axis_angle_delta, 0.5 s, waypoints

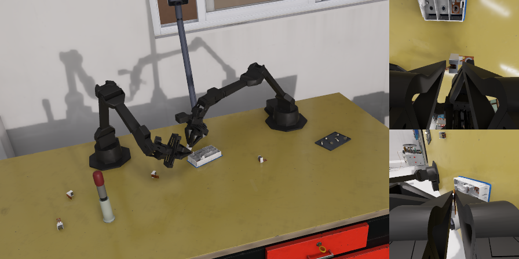R 323 -108 108, -30 85 -43, 13 -41 -90, 3. L 297 -98 133, 8 -43 -90, 95 30 -6, 23. Camera 1875 -343 1095, -86 15 -49, 23 97 -10

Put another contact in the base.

right position: 0.0 0.0 0.0; rotation: -0.29 0.80 -0.53 0.5; gripper: 0.0
left position: 0.0 -0.1 0.0; rotation: -0.32 0.39 0.86 0.5; gripper: 0.3
